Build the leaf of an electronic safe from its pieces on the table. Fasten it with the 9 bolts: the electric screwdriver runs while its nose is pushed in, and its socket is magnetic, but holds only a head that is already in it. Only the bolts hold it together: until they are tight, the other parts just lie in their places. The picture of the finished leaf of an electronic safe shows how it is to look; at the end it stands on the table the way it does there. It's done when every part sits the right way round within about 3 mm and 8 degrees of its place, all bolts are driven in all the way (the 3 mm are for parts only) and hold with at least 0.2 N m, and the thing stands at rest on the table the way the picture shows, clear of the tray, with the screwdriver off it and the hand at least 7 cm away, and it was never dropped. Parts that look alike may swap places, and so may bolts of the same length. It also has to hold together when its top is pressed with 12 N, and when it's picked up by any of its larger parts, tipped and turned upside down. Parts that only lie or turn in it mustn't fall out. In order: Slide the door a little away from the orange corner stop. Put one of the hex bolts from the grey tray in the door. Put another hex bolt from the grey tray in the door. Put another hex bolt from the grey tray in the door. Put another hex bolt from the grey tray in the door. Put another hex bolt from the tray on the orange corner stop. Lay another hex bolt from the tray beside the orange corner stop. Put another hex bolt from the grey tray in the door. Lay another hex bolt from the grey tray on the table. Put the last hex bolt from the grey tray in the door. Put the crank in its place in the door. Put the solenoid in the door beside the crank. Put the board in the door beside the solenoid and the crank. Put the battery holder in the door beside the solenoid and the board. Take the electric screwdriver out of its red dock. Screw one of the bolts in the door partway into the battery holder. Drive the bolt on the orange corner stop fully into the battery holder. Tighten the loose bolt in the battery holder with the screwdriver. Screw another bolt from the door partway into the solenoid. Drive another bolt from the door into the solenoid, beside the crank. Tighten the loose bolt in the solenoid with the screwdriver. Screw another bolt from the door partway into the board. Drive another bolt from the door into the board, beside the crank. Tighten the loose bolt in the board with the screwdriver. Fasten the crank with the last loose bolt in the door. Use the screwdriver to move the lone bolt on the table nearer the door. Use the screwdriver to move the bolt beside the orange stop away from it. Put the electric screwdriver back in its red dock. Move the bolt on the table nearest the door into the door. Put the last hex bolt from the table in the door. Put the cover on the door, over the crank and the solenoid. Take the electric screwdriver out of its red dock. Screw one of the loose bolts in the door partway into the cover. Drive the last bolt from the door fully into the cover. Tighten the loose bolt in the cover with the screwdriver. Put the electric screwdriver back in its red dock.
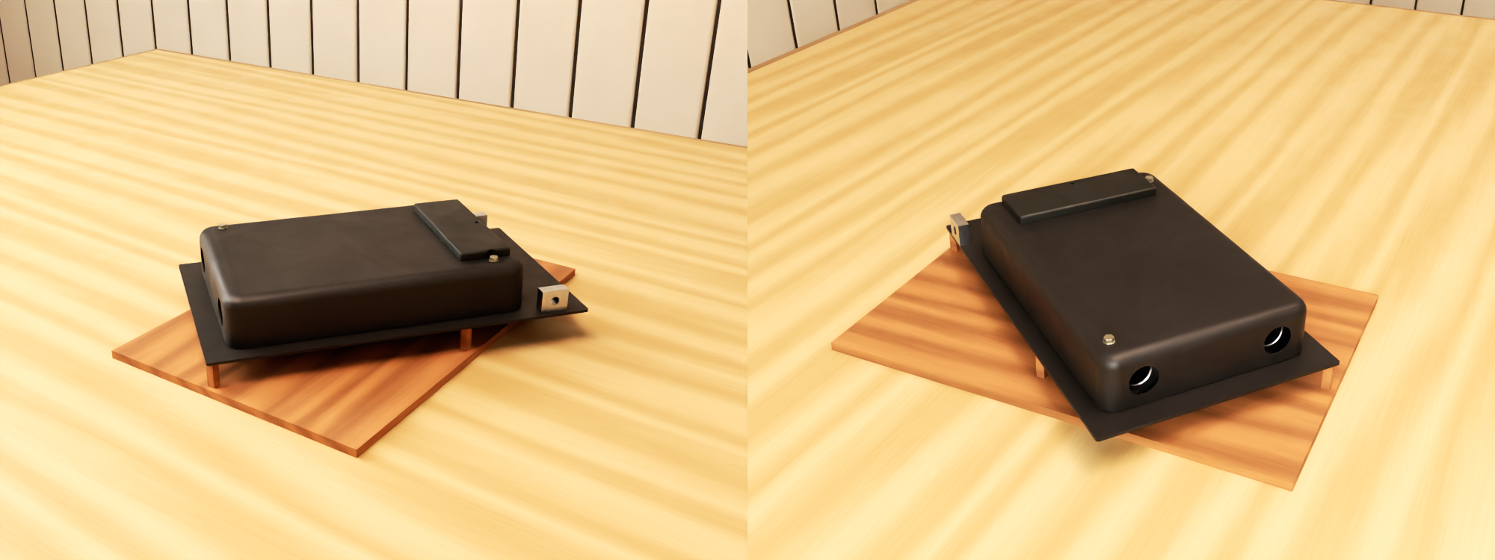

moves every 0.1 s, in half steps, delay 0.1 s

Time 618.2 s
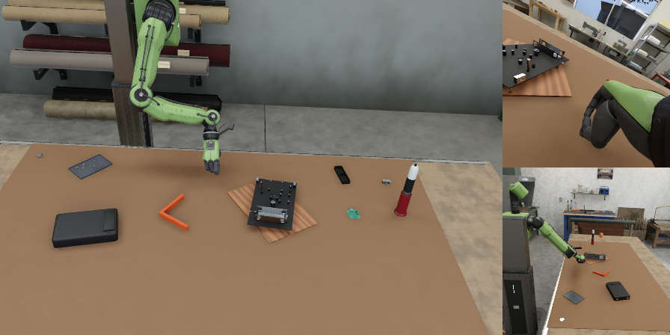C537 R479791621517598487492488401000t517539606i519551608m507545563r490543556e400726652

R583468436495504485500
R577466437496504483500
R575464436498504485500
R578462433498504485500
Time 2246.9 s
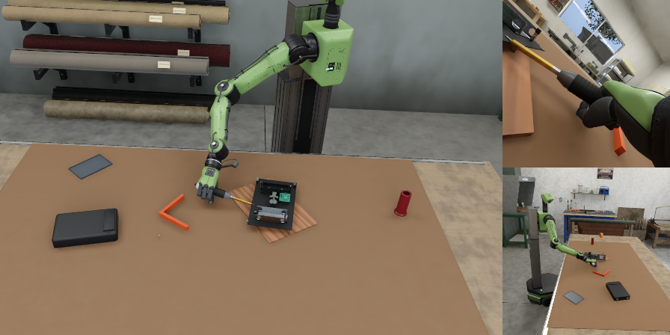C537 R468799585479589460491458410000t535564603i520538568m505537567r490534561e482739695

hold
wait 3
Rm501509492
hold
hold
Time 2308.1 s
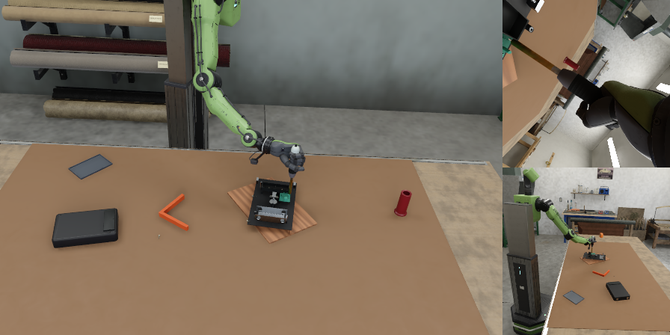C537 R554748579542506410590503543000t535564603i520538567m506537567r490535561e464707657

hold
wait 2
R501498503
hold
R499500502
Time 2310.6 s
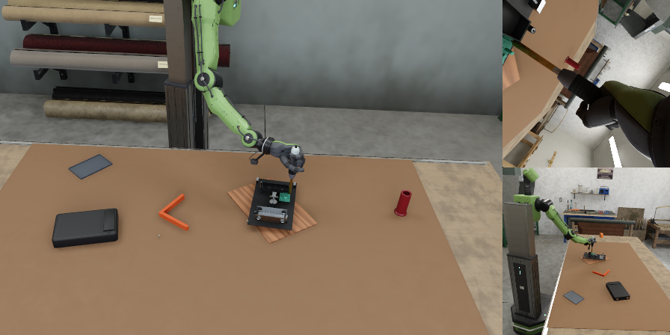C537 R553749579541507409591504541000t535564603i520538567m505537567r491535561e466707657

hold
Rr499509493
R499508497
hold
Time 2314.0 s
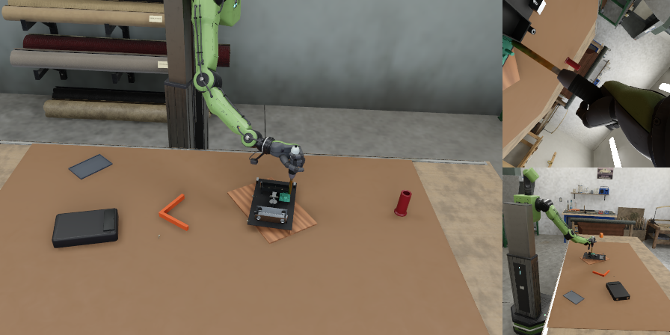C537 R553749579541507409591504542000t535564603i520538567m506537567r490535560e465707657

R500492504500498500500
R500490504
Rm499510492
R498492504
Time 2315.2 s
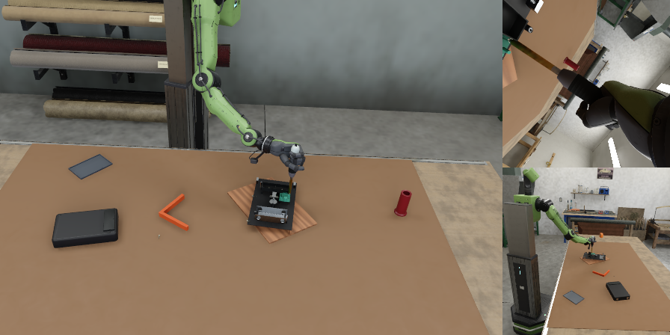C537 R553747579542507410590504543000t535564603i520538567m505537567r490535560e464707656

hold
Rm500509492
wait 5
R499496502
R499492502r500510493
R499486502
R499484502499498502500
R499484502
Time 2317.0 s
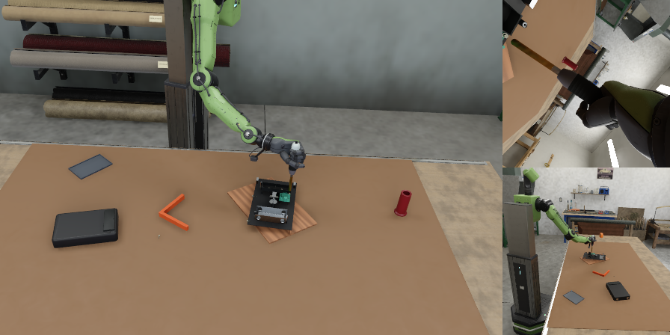C537 R553744579543506410590505543000t535564603i520538567m506537567r491535561e461706656

Rm500509492
hold
Rm499509492
Rr498510493
hold
hold
hold
hold
hold
Rr500509493
hold
hold
hold
hold
hold
Rr499509492
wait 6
Rm501509491
hold
hold
Rr499510493
Rm500510492
hold
hold
hold
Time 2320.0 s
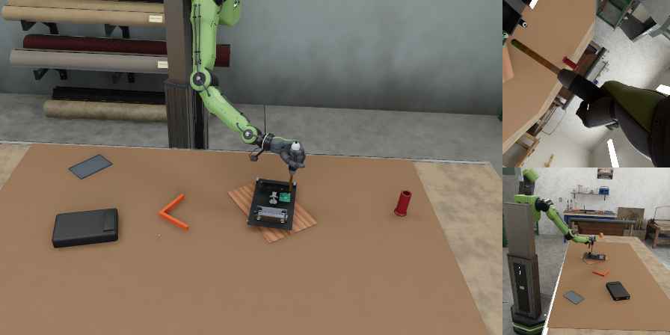C537 R553744579543506410590505543000t535564603i520538567m505537567r490535560e462706656

Rm499510492
hold
hold
hold
hold
hold
Ri500507491
hold
hold
hold
Ri501507491
hold
hold
Rm500509492
hold
hold
hold
hold
hold
Rm501509492
hold
hold
hold
hold
Rm500509492
hold
hold
Rm499509492
hold
hold
hold
hold
hold
Ri501507490
hold
hold
hold
Rm500509492
Rr500510493
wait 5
R499494502502500501500
R500472500502498501500r499510493
R495452498504498502500
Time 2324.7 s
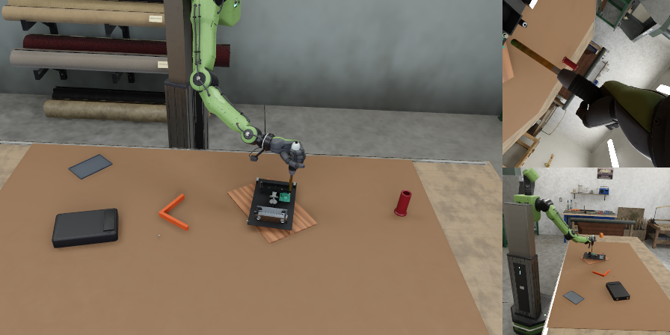C537 R554744579543506410590505543000t535564603i520538567m505537567r491535561e461706655

R478458495515502505500
R459482493528506506500
R448510488534512506500
R445528487535516505500
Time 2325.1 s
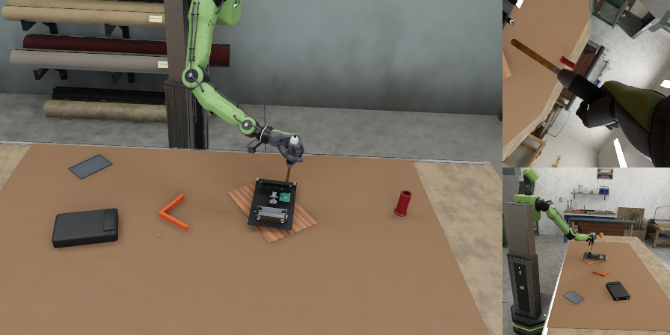C537 R548738578541519411591502542000t535564603i520538567m505537567r491535561e450701650

R443536486536518503500r498509493
R444534488534518502500m501509492
R443532490534520502500
R442530492532522501500
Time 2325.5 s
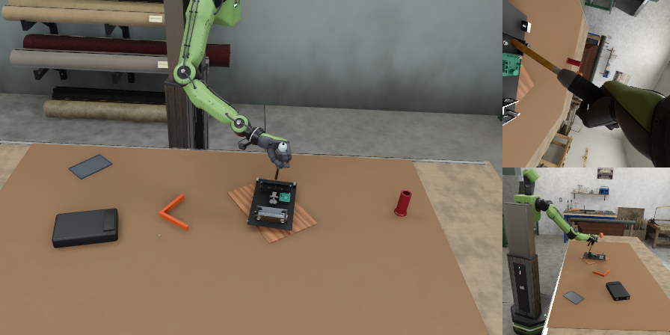C537 R538745575530538413595495531000t535564603i520538567m506537567r490535561e446698649

R440528493531524503500
R439526495531524503500
R439522495530526500500m500509492
R440518493529528498500r500510493
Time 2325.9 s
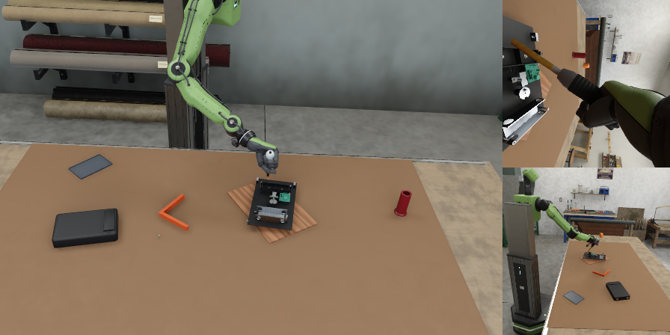C537 R525752573516557420599491513000t535564603i520538567m506537567r490535561e440695647

R442516492528530497500
R442516492525530498500
R441514496523530497500m499509491
R440512498523532497500
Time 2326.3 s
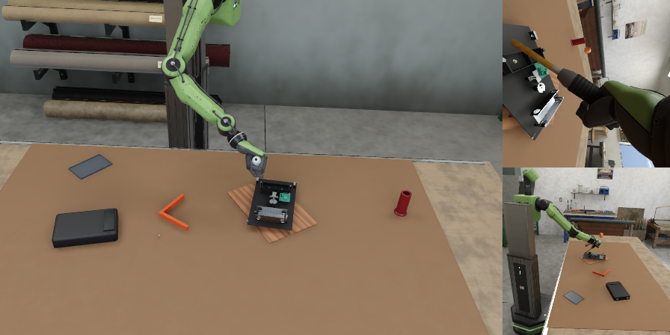C537 R511757571500573431599489488000t535564603i520538567m506537567r491535561e435690645

R441508496522532494500
R441504494520534494500
R441502494518534495500
R443500497516534494500
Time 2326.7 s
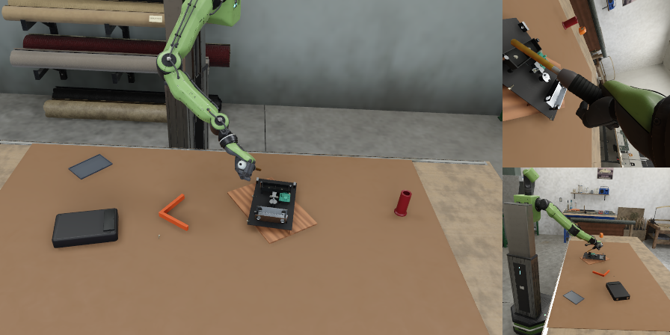C537 R501759570490581442593488466000t535564603i520538567m505537567r491535561e431686643

R443500495514536493500
R446498494513536490500m500510492
R447496492511536490500
R448490490508536491500
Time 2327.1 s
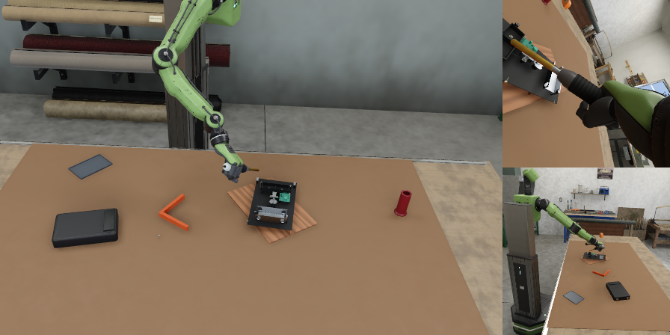C537 R489760569481587454581488443000t535564603i520538567m505537567r491535561e428680641

R449490491507538490500
R450490494505538489500
R450488494503538488500r499509492
R454482491501536487500
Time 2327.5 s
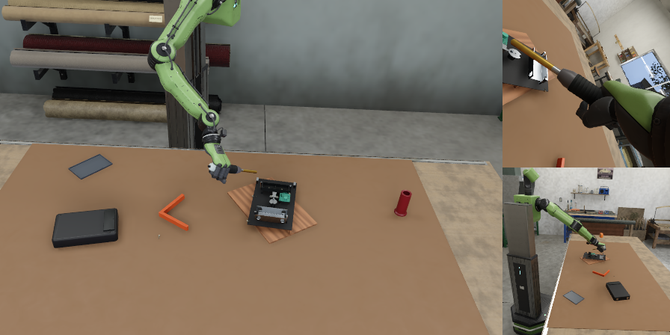C537 R479758566477590463563484424000t535564603i520538567m505537567r491535561e426675639

R456480490498536486500
R458480490496536485500
R458482490494534484500
R461480489493534482500
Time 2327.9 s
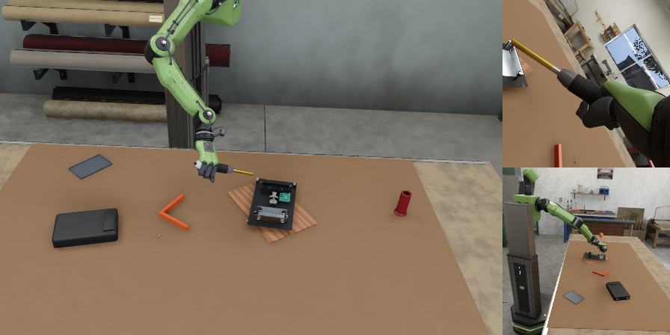C537 R470755564478592467539477411000t535564603i520538567m505537567r491535560e425668637

R463478490491534481500
R465476489488532482500
R466488487489530484500r499510493
R469508486495528487500
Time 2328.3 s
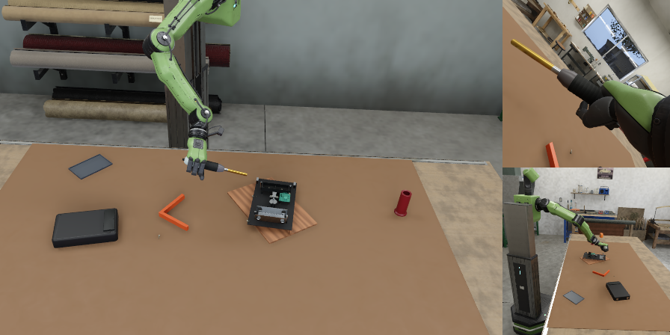C537 R461750561482592465511466407000t535564603i520538567m505537567r491535560e425663635

R483536495504520491500
R500550500510510498500
R507536503509504500500
R505512502
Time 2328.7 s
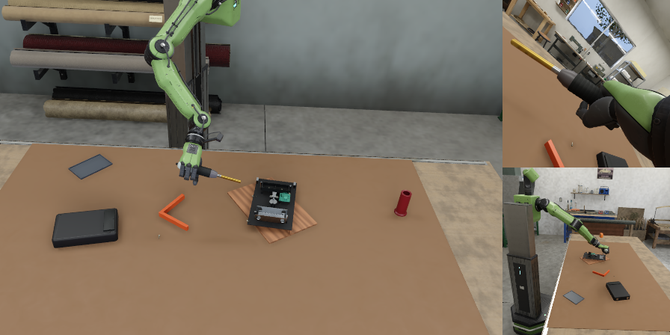C537 R458756559482593468498467406000t535564603i520538567m505537567r490535560e425674640

hold
hold
R499498502501500498500
hold
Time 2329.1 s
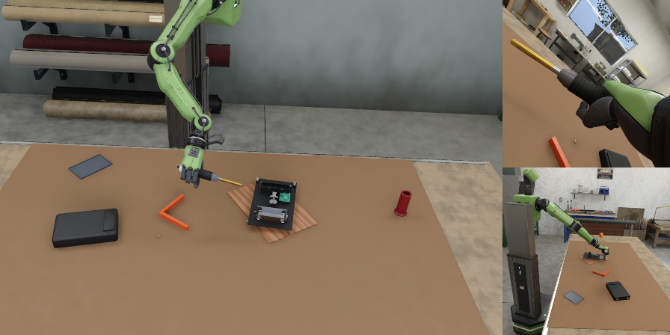C537 R459758559482593469498468405000t535564603i520538567m505537567r490535560e425676641

R502502501
R501510503
R501528503e500530500
R501544503e497546497
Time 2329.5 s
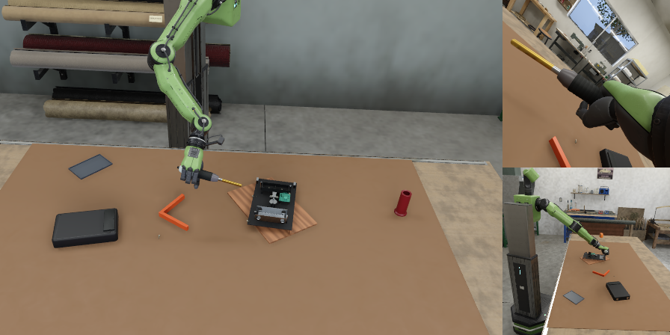C537 R458760560482594470498469405000t535564603i520538567m505537567r490535560e426679641

R502556501e496556494
R502558501e496558494
R502556501e496556494
R501548503e494548493
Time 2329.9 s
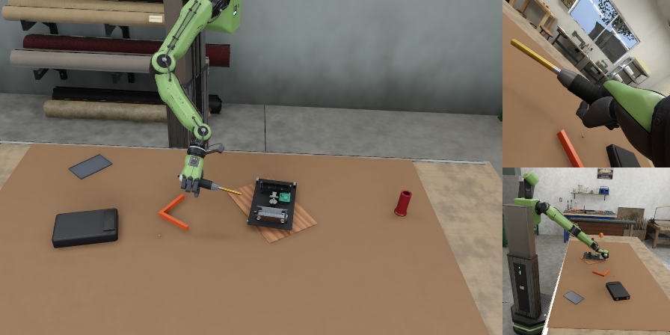C537 R459770559482594471498470405000t535564603i520538567m505537567r490535560e426688642

R501532503e493534490
R501514503
hold
Rm501510492
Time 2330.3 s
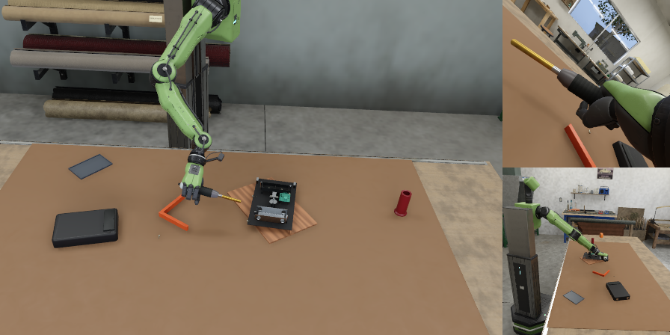C537 R459777560482594470498469405000t535564603i520538567m505537567r490535560e425695641

hold
hold
R500500500
hold
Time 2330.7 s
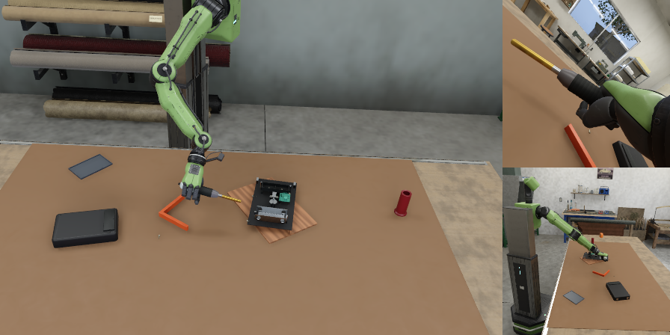C537 R459777560482594470498469405000t535564603i520538567m506537567r490535560e425695641

R500506500m500509492
R501522503e500524500
R501540503e498540499
R499554502m499510492e497554497
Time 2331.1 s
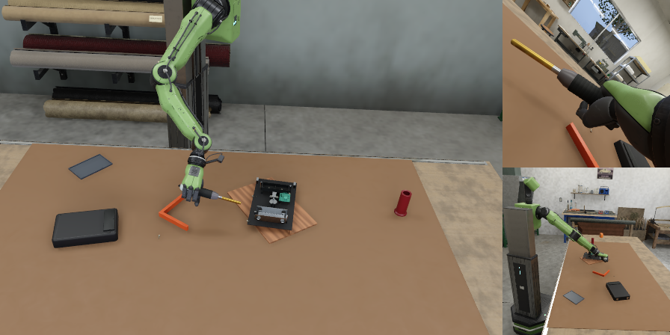C537 R459780560482594470498470405000t535564603i520538567m506537567r490535560e426697641

R500558500e499558497
R502558501e499560497
R501550503e495552496
R501536503e494538493
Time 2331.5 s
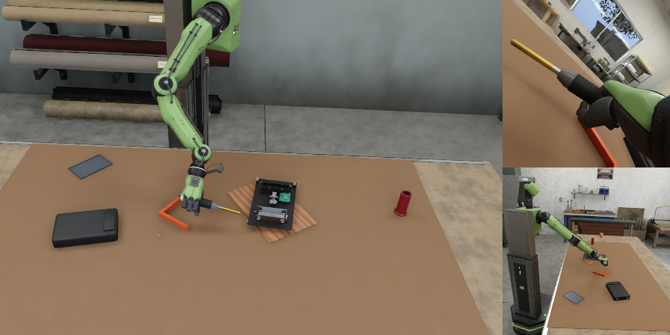C537 R458791559482594471498470404000t535564603i520538567m505537567r490535560e426708642

R502520501
R502506501
hold
hold
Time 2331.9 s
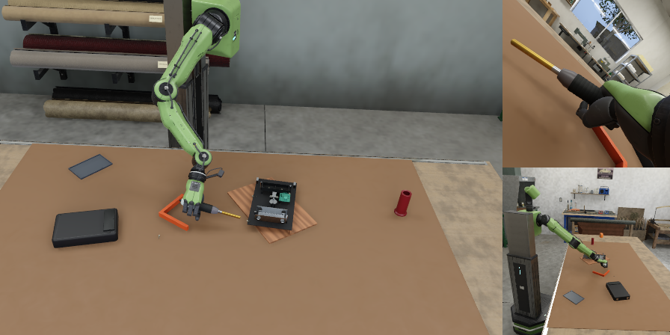C537 R459795559482594471498470405000t535564603i520538567m505537567r490535560e426714641

hold
hold
R499498502501500498500
R499496502
R501492503m500509492
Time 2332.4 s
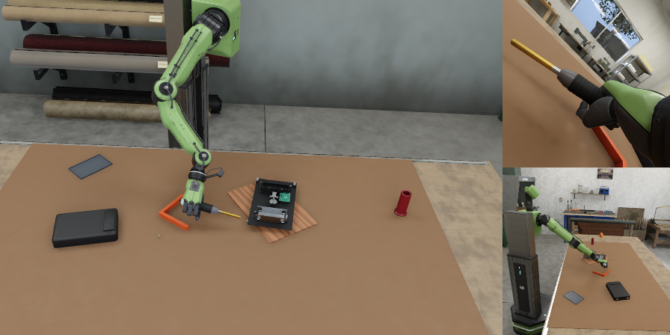C537 R458795559482594471498470405000t535564603i520538567m505537567r490535560e426713641

R502492501
hold
hold
hold
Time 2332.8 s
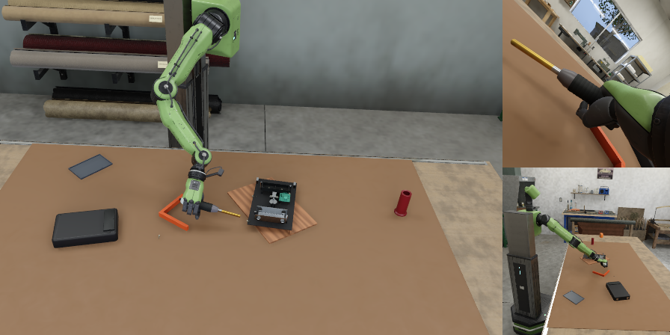C537 R459794559483594470498469405000t535564603i520538567m505537567r490535560e425712641

hold
hold
Rm501509492
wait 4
Ri500507491
hold
Rm499509492
hold
hold
hold
R501498503500500500500i501507490
hold
hold
R500500500
hold
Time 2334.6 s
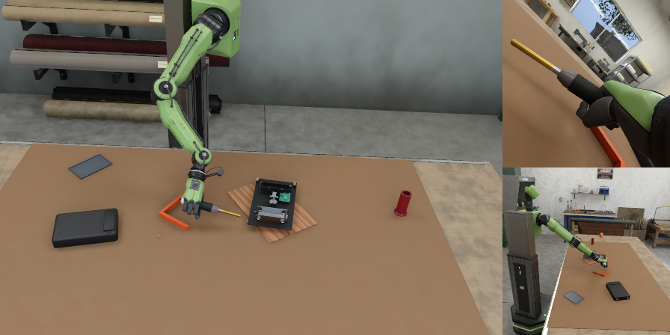C537 R459794560482594470498469405000t535564603i520538567m505537567r490535560e425712641

hold
hold
Rm501510492
hold
hold
hold
hold
hold
Rm500509492
hold
hold
Rm499509492
hold
hold
hold
hold
hold
hold
hold
hold
Rm500509492
hold
Ri501507490
hold
hold
Rm501509492
hold
hold
hold
hold
hold
hold
Rm500509492
hold
hold
Rm499509492
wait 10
Rm500509492
hold
hold
hold
hold
Rm501510492
hold
hold
hold
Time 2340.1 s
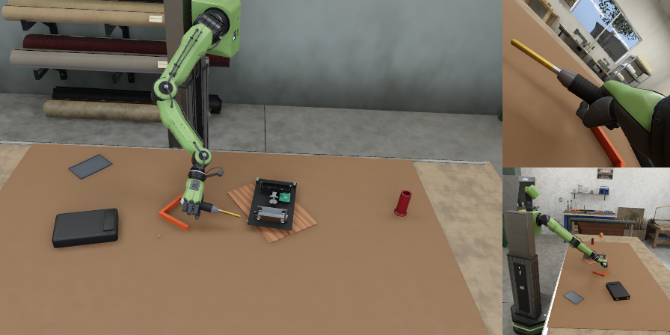C537 R459794559482594470498469405000t535564603i520538567m505537567r490535560e426713641

hold
hold
Rm500509492
hold
hold
Rm499509492
hold
hold
hold
hold
hold
hold
hold
hold
hold
Rm500509492
hold
hold
hold
hold
hold
Rm501509492
hold
hold
hold
hold
hold
Rm500509492
hold
hold
Rm499509492
hold
hold
hold
hold
hold
hold
hold
hold
hold
Rm500509492
hold
hold
hold
hold
hold
Rm501509492
hold
hold
hold
hold
hold
hold
Rm500509492
hold
hold
Rm499509492
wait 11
Rm500510492
hold
hold
hold
Rm501509492
hold
hold
hold
hold
hold
Rm500509492
hold
hold
Rm499509492
hold
hold
hold
hold
hold
hold
hold
hold
hold
Rm500509492
hold
hold
hold
hold
Rm501509492
hold
hold
hold
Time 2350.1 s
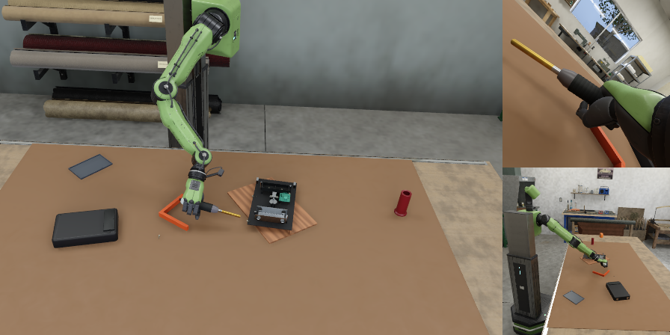C537 R459794559482594470498469405000t535564603i520538567m506537567r490535560e426713641

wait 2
R504502502501500498500m500509492
R508506501
R511510500503498497500
R513512501m499509492
R513514501503498499500
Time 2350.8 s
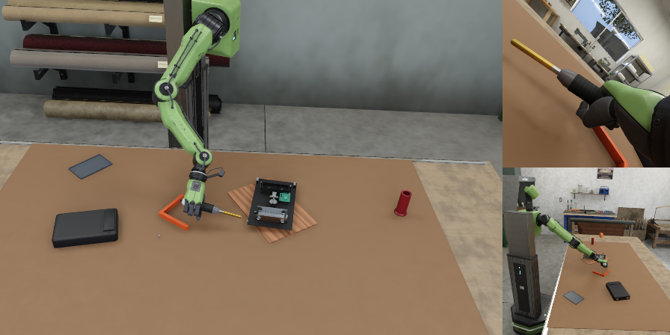C537 R460795559483594471498470405000t535564603i520538567m506537567r490535560e426714642

R512512503503498499500
R507508503503498499500
R507506505
R505504504
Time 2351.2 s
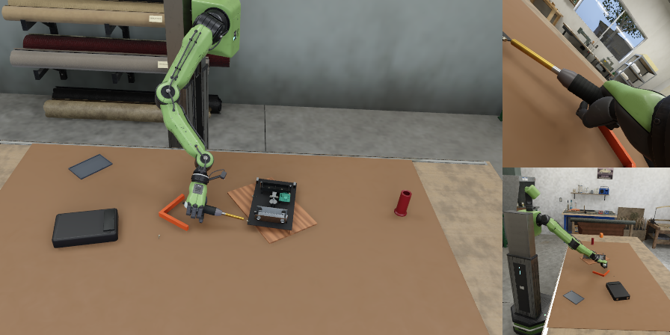C537 R462798560483595473499472404000t535564603i520538567m505537567r490535560e428718643

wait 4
Rm500509492
Ri500507491
hold
hold
hold
Rm501509492
hold
hold
hold
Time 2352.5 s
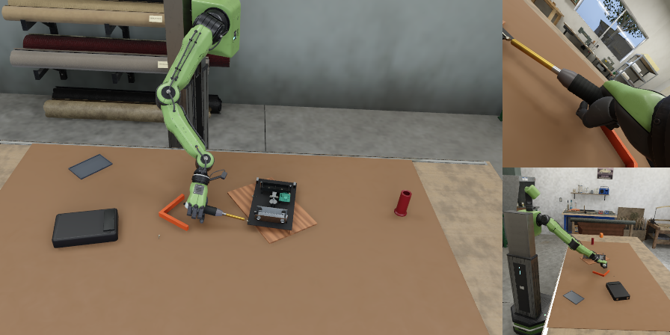C537 R462799560484595473499473404000t535564603i520538567m506537567r490535560e428718643

Ri501507490
hold
hold
Rm500509492
hold
hold
Rm499509492
hold
hold
hold
hold
hold
hold
hold
hold
Rm500509492
hold
Ri501507490
hold
Rm501509492
hold
hold
hold
hold
hold
hold
Rm500509492
hold
hold
Rm499509492
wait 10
Rm500509492
hold
hold
hold
hold
Rm501509492
hold
hold
Rr500510493
hold
hold
Rm500509492
hold
hold
Rm499509492
Rr499509493
hold
hold
hold
hold
Rr499509493
hold
hold
hold
hold
hold
hold
hold
hold
Rm501509492
hold
hold
hold
hold
hold
Rm500509492
hold
hold
Rm499509492
hold
hold
R502500501r499509493
R506500501500500500500
R509500500
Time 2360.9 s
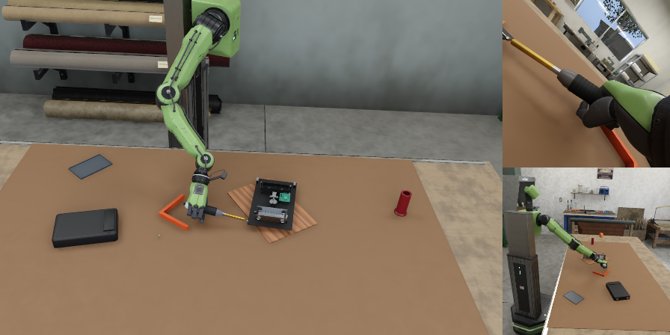C537 R463799560484595473500473404000t535564603i520538567m505537567r490535560e429718643

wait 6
R502498501m501509492
hold
hold
hold
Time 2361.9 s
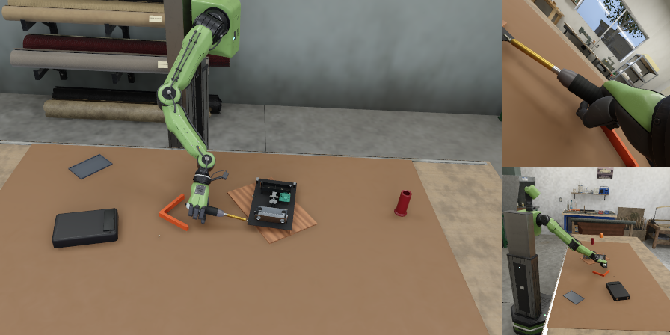C537 R464799560483595473500473404000t535564603i520538567m505537567r490535560e430719643

hold
R501500503
hold
Rm499509492
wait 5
R503500499
R504500500500500500500
R506500501
R504500500
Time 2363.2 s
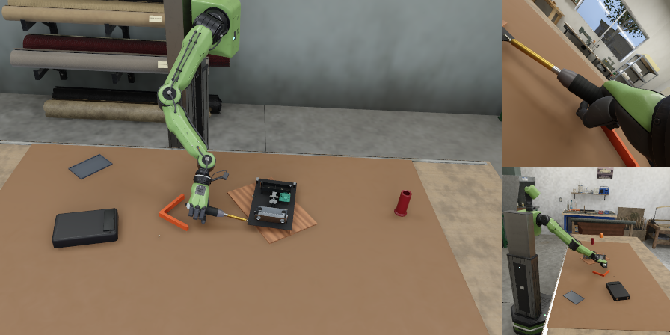C537 R464799559483595474500473404000t535564603i520538567m505537567r490535560e430720643

Rm501510492
R503500499
R504498500
hold
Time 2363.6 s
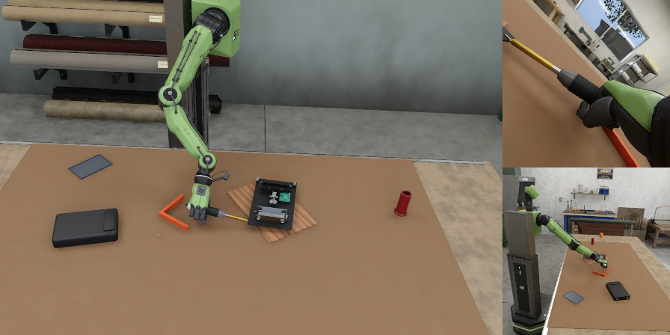C537 R465799559483595474500473404000t535564603i520538567m506537567r490535560e431720643

R504500502
R504500502
Rm500509492
R504498502500500500500
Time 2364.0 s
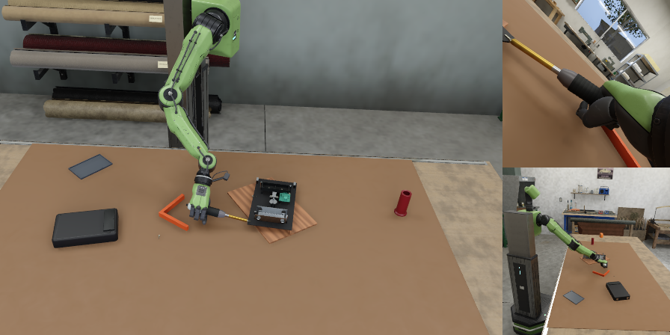C537 R465799559483595474500473404000t535564603i520538567m506537567r490535560e431721643

hold
Rm499509492
R499500502
hold
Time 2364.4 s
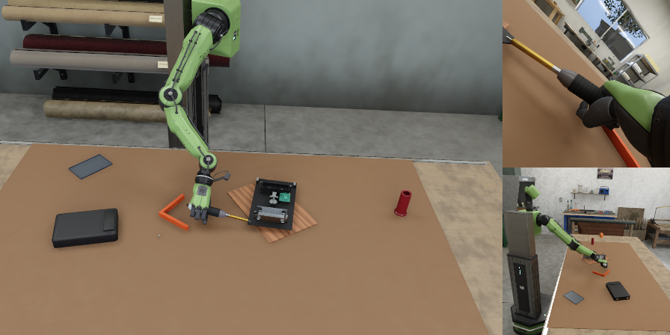C537 R465799559483595474500473404000t535564603i520538567m505537567r490535560e431721643

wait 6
Rm500509492
hold
hold
hold
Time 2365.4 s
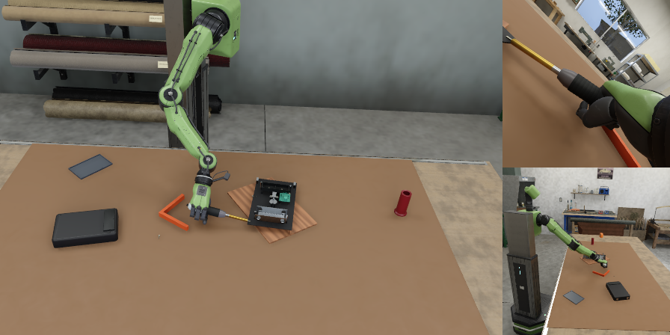C537 R465799559483595474500473404000t535564603i520538567m505537567r490535560e431721643

hold
hold
R500500500
Rm501509492
R502500501
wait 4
Rm500509492
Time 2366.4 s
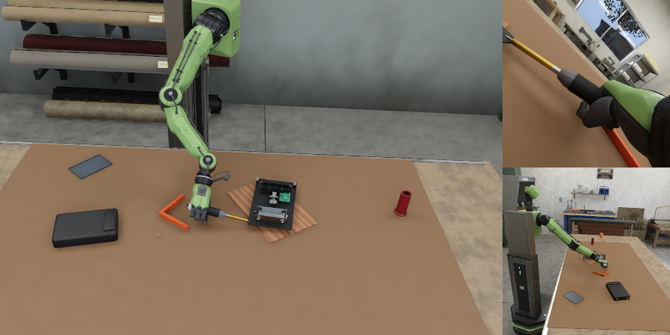C537 R465799559483595474500473404000t535564603i520538567m506537567r490535560e431721643

hold
hold
Rm499509492
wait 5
Rr500510493
hold
hold
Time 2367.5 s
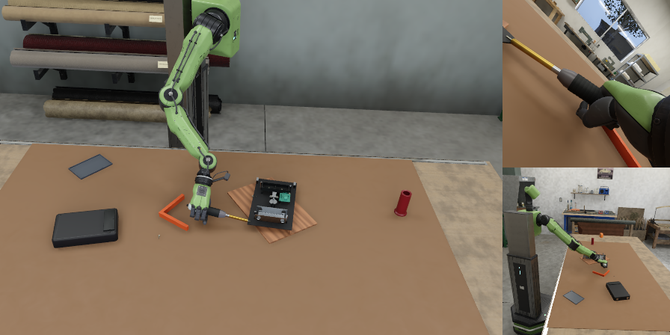C537 R465799559483595474500473404000t535564603i520538567m505537567r491535561e431721643

hold
Rm500509492
hold
R502498501
hold
R504498502r499509492
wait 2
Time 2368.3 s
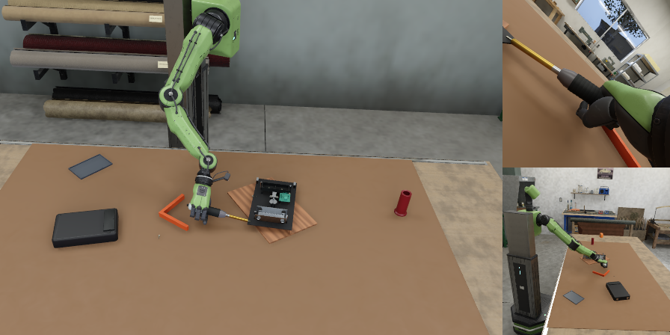C537 R465799559483595474500473404000t535564603i520538567m505537567r491535560e431721643

R502498501i500507491
hold
R497498501m501510492
hold
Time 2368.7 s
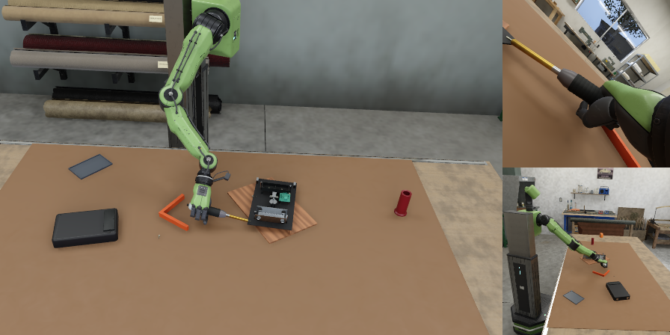C537 R466799559483595474500473404000t535564603i520538567m505537567r491535560e431721643

R495498502
R497496503
R497496503r499510493
R497494501499500497500
